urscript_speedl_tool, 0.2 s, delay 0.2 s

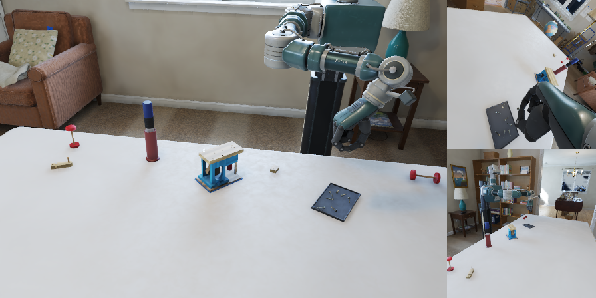R 336 474 793, 11 99 -4, -99 11 -6, 0, tips 18 41 106, 19 54 107, 6 43 71, -10 41 63, -21 39 57. Base. Camera 662, 1 51 86, 100 -1 0

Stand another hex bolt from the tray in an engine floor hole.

speedl(in_tool([-0.002, 0.020, 0.228, -0.02, -0.01, 0.04]), a=5)
rq_move(254)
set_thumb([0.000, 0.000, 0.000])
set_index([0.000, 0.000, 0.000])
set_middle([0.000, 0.000, 0.000])
set_ring([0.000, 0.000, 0.000])
set_little([0.000, 0.000, 0.000])
set_base([0.000, 0.000, 0.00])
